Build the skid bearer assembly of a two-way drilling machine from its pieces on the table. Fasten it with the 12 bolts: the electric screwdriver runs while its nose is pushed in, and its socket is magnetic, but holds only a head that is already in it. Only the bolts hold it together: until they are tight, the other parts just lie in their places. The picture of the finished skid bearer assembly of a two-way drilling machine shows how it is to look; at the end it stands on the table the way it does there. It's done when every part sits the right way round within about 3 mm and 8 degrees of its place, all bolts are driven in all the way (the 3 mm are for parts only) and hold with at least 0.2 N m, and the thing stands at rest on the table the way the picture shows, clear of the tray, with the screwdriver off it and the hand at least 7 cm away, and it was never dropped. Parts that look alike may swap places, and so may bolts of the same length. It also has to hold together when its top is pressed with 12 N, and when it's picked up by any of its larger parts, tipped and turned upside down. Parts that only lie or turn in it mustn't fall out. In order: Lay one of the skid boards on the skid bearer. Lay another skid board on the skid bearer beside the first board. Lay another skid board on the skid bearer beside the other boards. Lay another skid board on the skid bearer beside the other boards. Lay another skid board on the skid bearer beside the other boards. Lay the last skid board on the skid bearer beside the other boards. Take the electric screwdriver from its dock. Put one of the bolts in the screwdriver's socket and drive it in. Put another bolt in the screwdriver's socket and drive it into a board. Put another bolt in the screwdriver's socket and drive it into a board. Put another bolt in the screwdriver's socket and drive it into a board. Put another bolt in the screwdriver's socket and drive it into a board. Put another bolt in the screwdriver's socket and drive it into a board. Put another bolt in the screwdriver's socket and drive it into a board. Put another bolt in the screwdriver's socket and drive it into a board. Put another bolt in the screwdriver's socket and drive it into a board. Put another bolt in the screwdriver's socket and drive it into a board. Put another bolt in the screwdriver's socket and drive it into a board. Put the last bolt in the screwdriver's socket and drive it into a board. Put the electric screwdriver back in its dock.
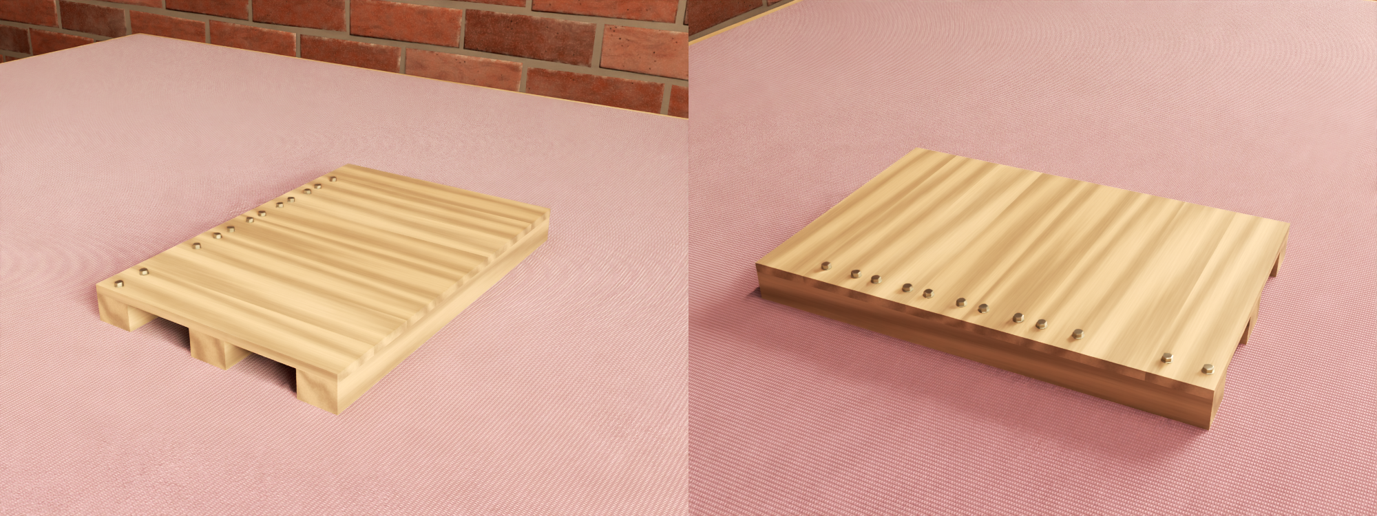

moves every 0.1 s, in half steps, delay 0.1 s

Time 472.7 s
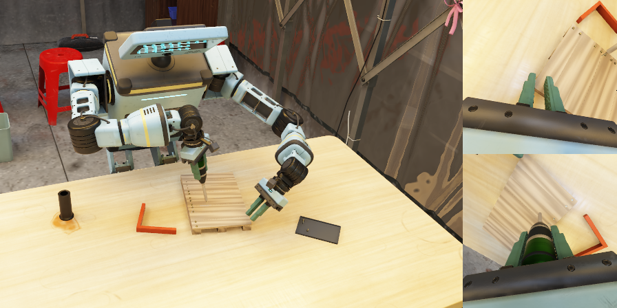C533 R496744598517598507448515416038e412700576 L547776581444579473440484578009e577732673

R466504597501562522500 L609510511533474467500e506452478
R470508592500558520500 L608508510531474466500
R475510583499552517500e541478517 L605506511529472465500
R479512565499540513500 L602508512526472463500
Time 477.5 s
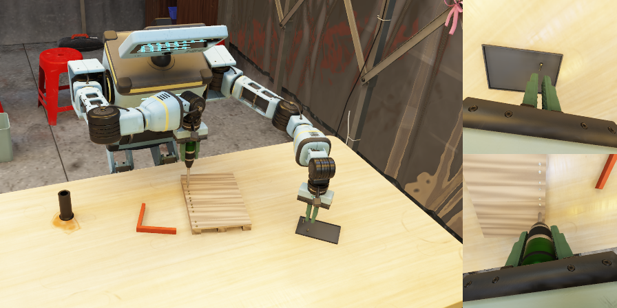C533 R486750626500600500409500458038e424695580 L594779586500600500408500539009e572718660

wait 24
R500500500 L500504500
R500502500 L500510500
R500504500 L498522499
R500504500 L499532497
R499506502 L499536497500502500500
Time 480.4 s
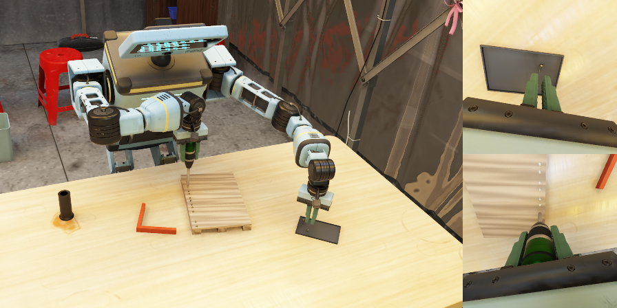C533 R486751626500600500409500458038e424696580 L594782586500600500408500539009e572719660

R499506502 L501532498
R499506502 L502524501
R499508502 L500514500
R500508500
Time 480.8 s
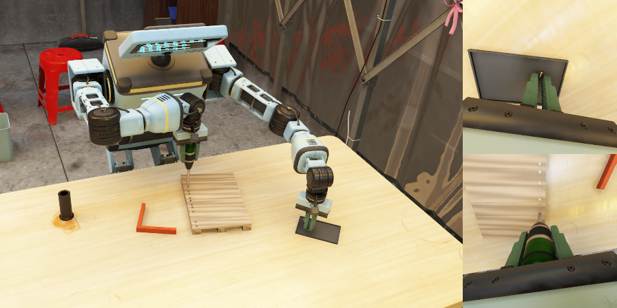C533 R486752626500600499409500458038e424696580 L594789586500600500408500540009e570722659

R500508500 L500504500
hold
hold
L500504500500500500491
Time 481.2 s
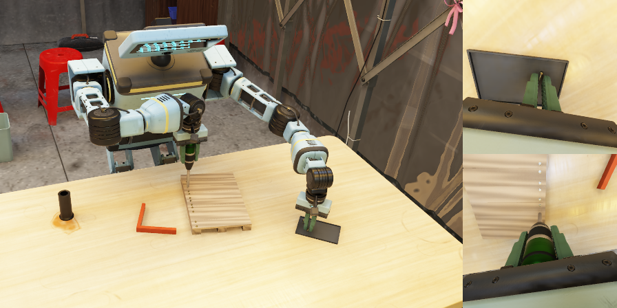C533 R486753626500600499409500458038e424697580 L594789586500600500408500540009e570722659

hold
hold
R500506500
hold
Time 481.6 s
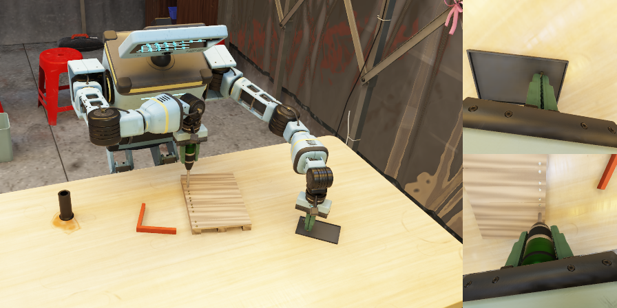C533 R486753626500600499409500458038e424697580 L594789586500600500408500540002e570722659

hold
R500506500
hold
hold
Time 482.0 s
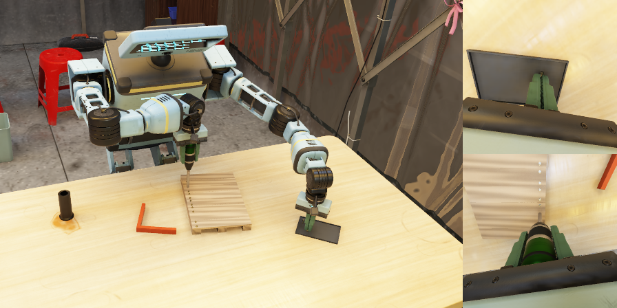C533 R486753626500600499409500458038e424697580 L594789586500600500408500540002e570722659

hold
hold
hold
L500504500
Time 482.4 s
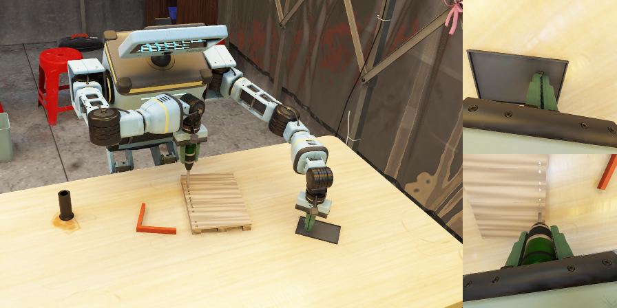C533 R486753626500600499409500458038e424697580 L594789586500600500408500540002e570722659

R500506500 L500502500
R499508502 L500496500
R499508502 L498488499
R499508502 L489476499500504500500
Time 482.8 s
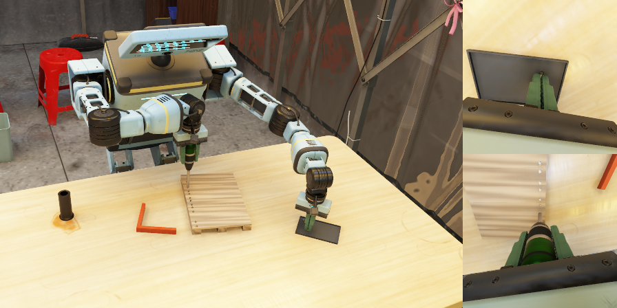C533 R486753626500600499409500458038e424697580 L594789586500600500408500540002e570722659

L476472500500510500500
L455474497500518500500e515486511
Re500500500 L435478492499526502500
L419486489497534505500
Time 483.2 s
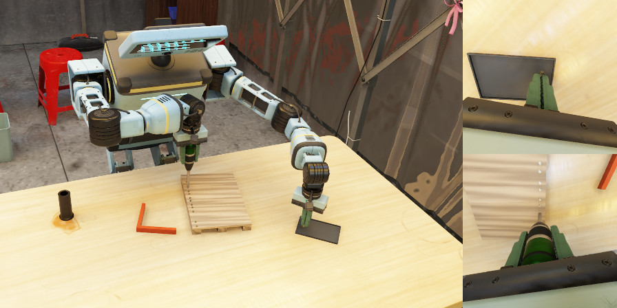C533 R486754626500600499409500458038e424697580 L586783586500600499413500549002e573719662

R499508502 L410494489495538511500
L400500491488538521500
L397496490479538530500
R500508500 L393494488473538538500e512526526
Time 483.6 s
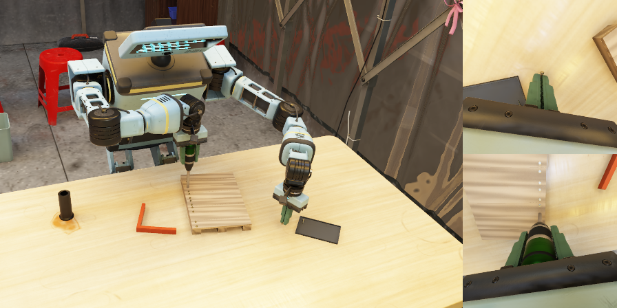C533 R486754626500600499409500458038e424697580 L566781583488599494430496571002e574723665

L392490485468536545500
L395490484465530548500
L398488483465524548500
L398490483466516548500
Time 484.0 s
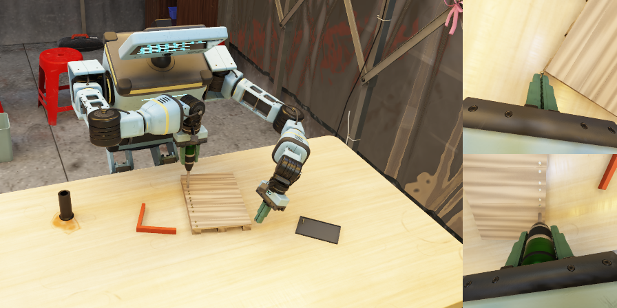C533 R486754626500600499409500458038e424697580 L546779581459589480450496586002e575729669

L399488484471508548500e488552516
L410488489477504544500
L426488492482502538500
L448490493487500529500
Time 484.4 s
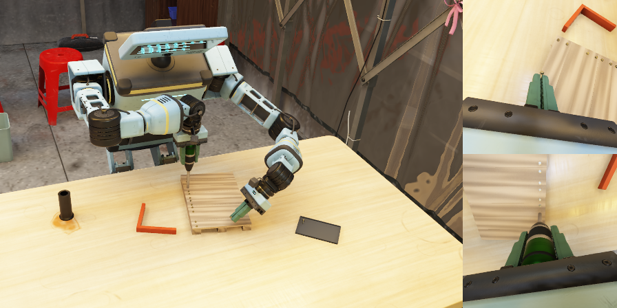C533 R486754626500600499409500458038e424697580 L522776578428561467458500591002e572742673

L467494496492500518500
L483498499496500509500
hold
hold
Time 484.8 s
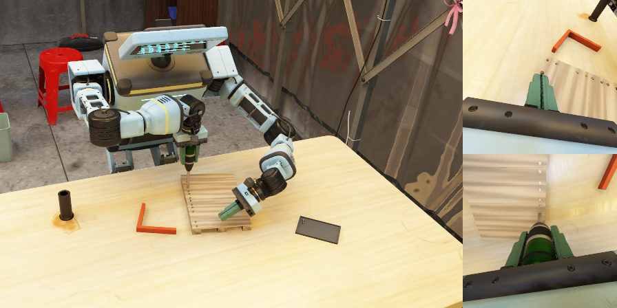C533 R486754626500600499409500458038e424697580 L516775577421550463458500591002e570746673

L503500499
hold
hold
hold
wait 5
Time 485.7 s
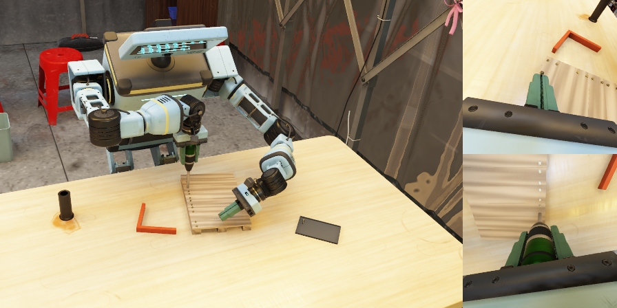C533 R486754626500600499409500458038e424697580 L516775577422550464458500591002e570746673

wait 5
R499502502
R497498501503500499500
R490498498506500492500
R482498492510500483500
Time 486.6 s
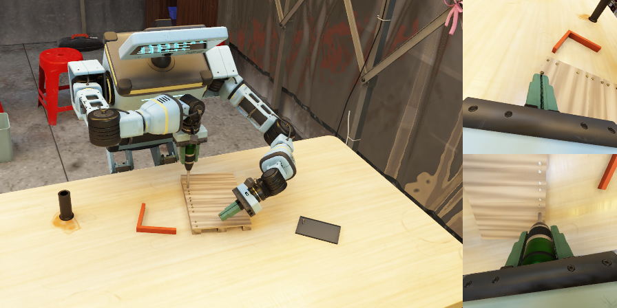C533 R486753626501600500409501458038e424697580 L516775577421550464458500591002e570746673

R475500488514500475500e420520474
R471502487515500472500
R471504487513500471500
R473504487513500473500
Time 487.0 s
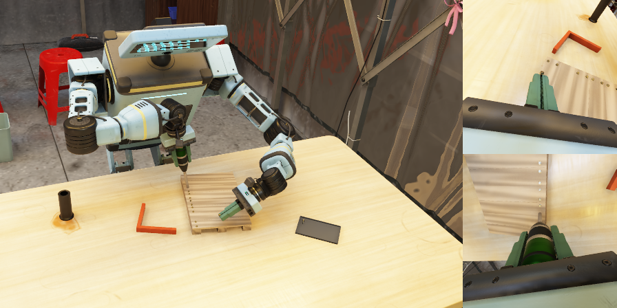C533 R479754623524597510413526459038e402704574 L516775577422550464458500591002e570745673

R480500491511500481500
R488494497507500490500
R496490500503500495500
R497490501
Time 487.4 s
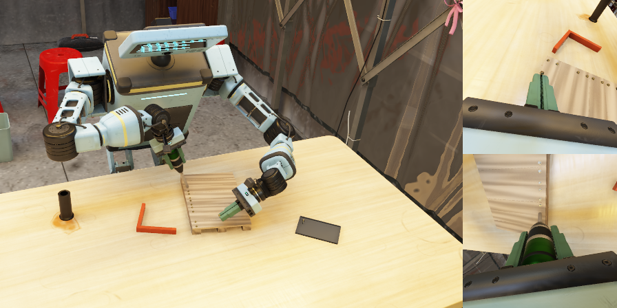C533 R476754621534593515416537461038e392708573 L516775577421550464458500591002e570745673

hold
hold
hold
R500498500
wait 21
R501494498
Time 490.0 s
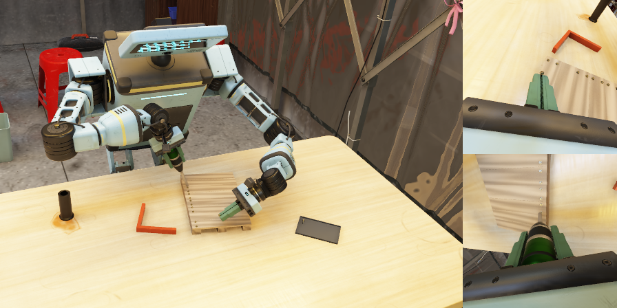C533 R476753621534593515416537461038e392708573 L516775577421550464458500591002e570745673

R503488495
R510480483
R520474465
R532470446
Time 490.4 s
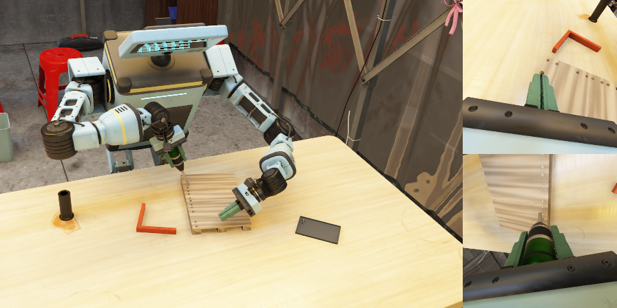C533 R478751619534593516416537461038e392707573 L516775577422550464458500591002e570745673

R542470429
R547474418
R548478412e520490500
R548478410
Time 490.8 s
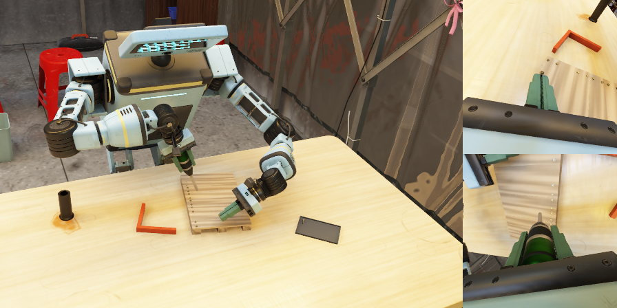C533 R488744600534593516416537461038e396704573 L516775577422550464458500591002e570745673

R550476406
R549478408
R548484412e543490507
R541490426
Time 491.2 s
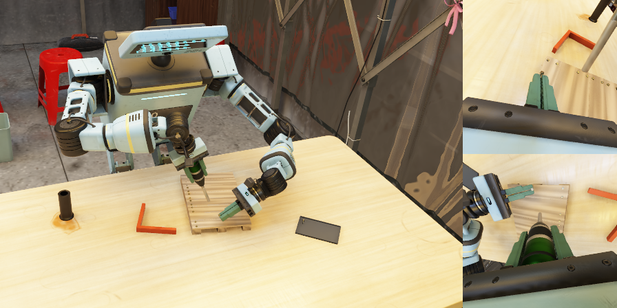C533 R499740580533593516416537461038e404703574 L516775577422550464458500591002e570745673

R531496442
R520504465
R511504481
R505504494
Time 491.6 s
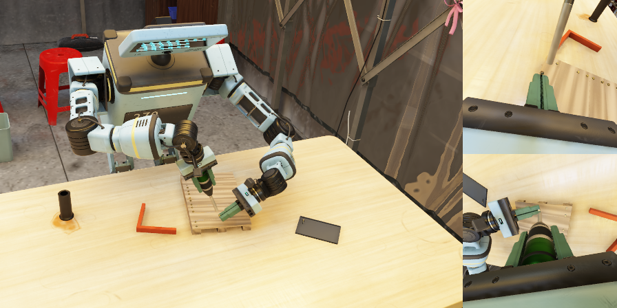C533 R504741572534593516416537461038e410703575 L516775577421550464458500591002e569744673

R501502498
hold
hold
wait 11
R504502502
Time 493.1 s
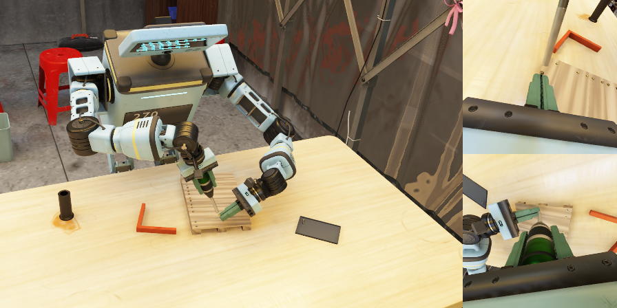C533 R504741571534593515416537461038e410703575 L516775577421550464458500591002e569744673

R505508503
R505510503
R504508502 L499498502
R504506502
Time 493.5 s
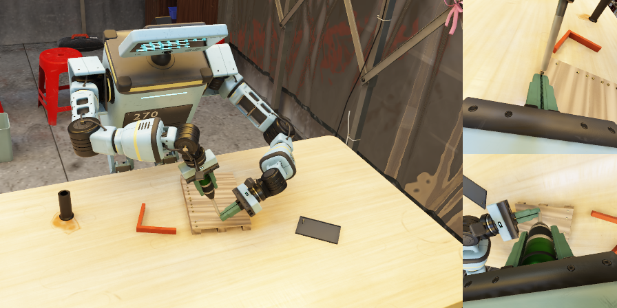C533 R505743571534593515416537461038e411704575 L516775577421550464458500591002e569744673

R502504501
R501502503
hold
hold
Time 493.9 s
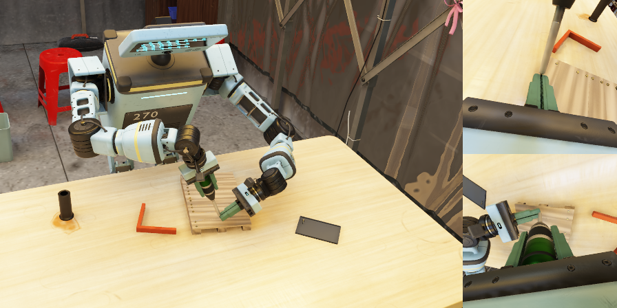C533 R505744572534593515416537461038e411705575 L516775577422550464458500591002e570744674

R502498501
R503500499
R502500496
R499502497
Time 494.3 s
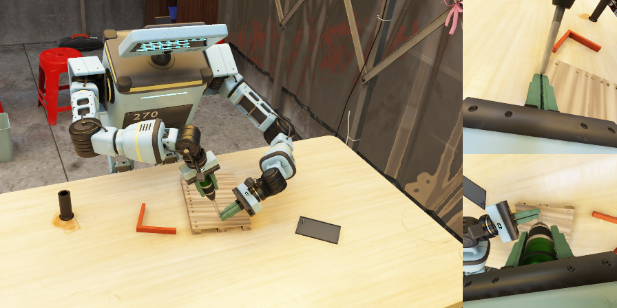C533 R506744572533593516416537461038e412705575 L516775577422550463458500591002e570744674

R498502499498498499500
R499502502487468494500 L500498500
R501502503473432487500e503500499
R504502502465412486500
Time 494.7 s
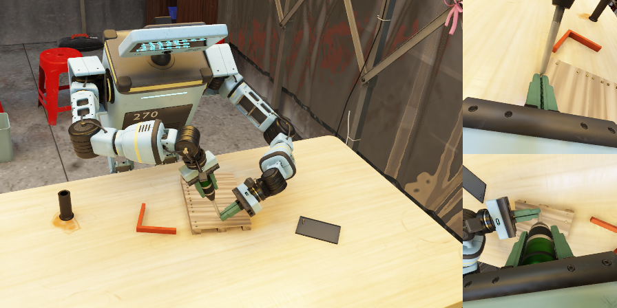C533 R506745572534593516425537445038e412705575 L516775577422550464458500591002e569744673

R502502501465406486500
R502500501466406484500e504502500
R499500502467408485500
R499500502476438489500
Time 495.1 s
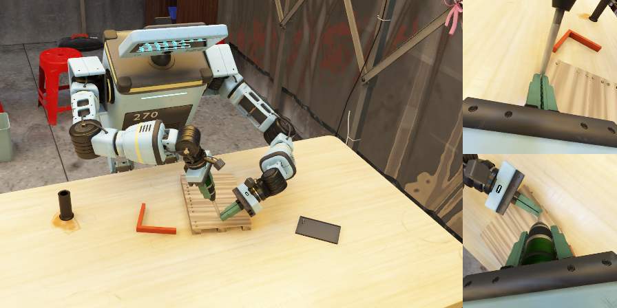C533 R506745572534593516493519402038e412706575 L516775577422550464458500591002e570745673

R501500503491476496500
hold
R500500500
hold
hold
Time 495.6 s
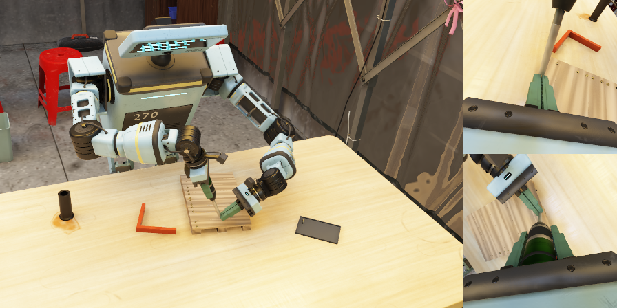C533 R506745572534593516504515401038e412706575 L516775577422550464458500591002e570745673

hold
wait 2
L500498500500500500515
L498500499
hold
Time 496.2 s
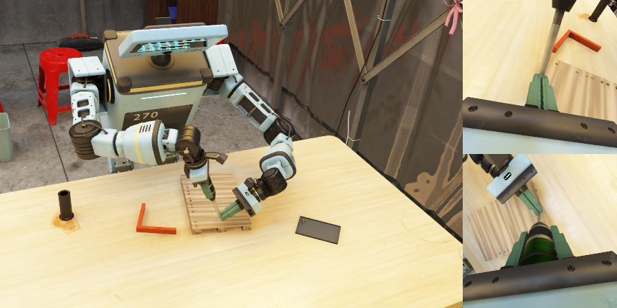C533 R506745572534593516504515401038e412707576 L516775577422550464458500591014e570744673

hold
hold
hold
hold
R499494502 L505498503498500499500
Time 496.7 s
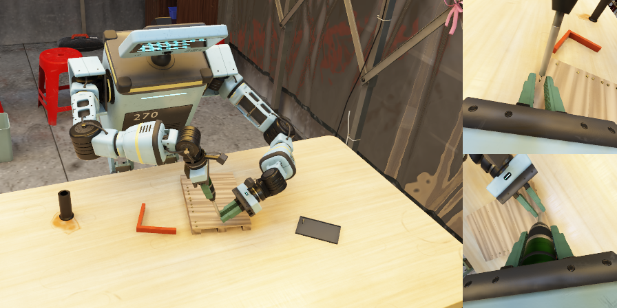C533 R506745572534593516504515401038e412707576 L516775577422550464458500591017e570745673

R496490505499502502500 L511496505497502496500
R489486515500508504500 L526496510492508488500
R483486527503516508500 L544496514488518474500
R478488547506528511500 L565500517481532460500
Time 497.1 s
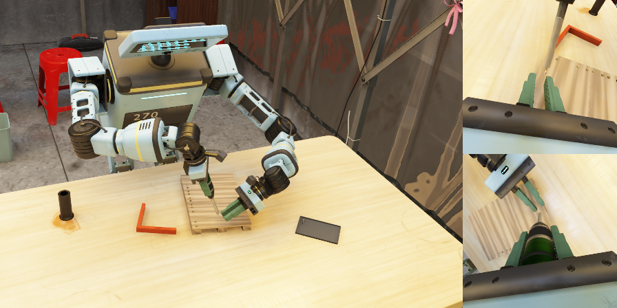C533 R504743575532594514497516401038e411705575 L522774579425556466465509593017e572742674

R474494565506538516500e492478498 L583504521474546446500
R472498580506544520500 L593508523471560438500
R472498588508548521500 L596508525473568435493
R470502592506552520500e514476504 L597510523477574436500
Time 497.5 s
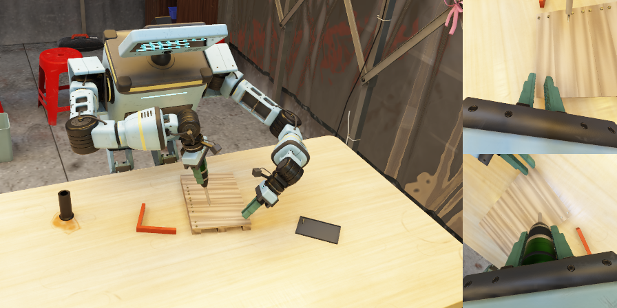C533 R499742589524597510468517407038e410702575 L538776583440577478507532594015e574735673

R469506591503552521500 L598512521482580439500
R470506592501552521500 L598510521488584446500
R470506592501552518500e534474512 L599506520494588451500e500460476
R471506586499550517500 L601504520494590460500
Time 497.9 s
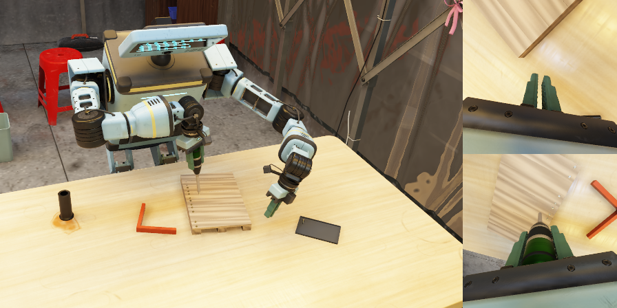C533 R492744612511599504429510430038e416695577 L563778588473596497577524559009e575724667

R474506579499548517500 L601500520493592472500
R480508566499540513500 L595500518492588483500
R484514548498530508500 L585504515493580492500
R488512530499518506500 L566504511492564498500
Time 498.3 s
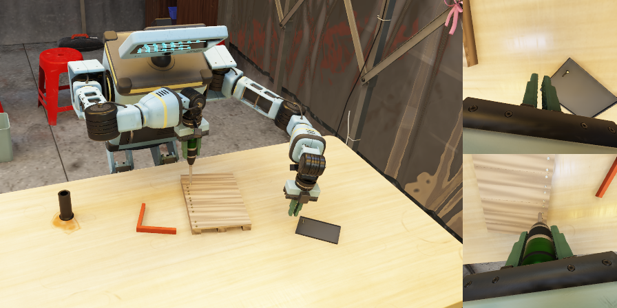C533 R487747626502600500411501454038e424693580 L584778592487599503599513498009e576721666

R493508515499508502500 L546502506494546499500
R498506504500502500500 L526502501496526498500
L509502500498510499500
hold
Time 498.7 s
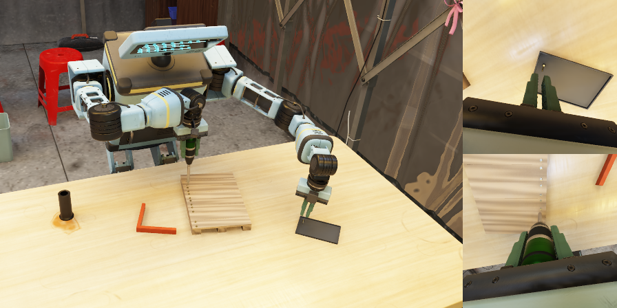C533 R486749628500600500410500457038e425693581 L590779593488599503596512475009e575721666

L500500500
hold
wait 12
R497500505
R493502510
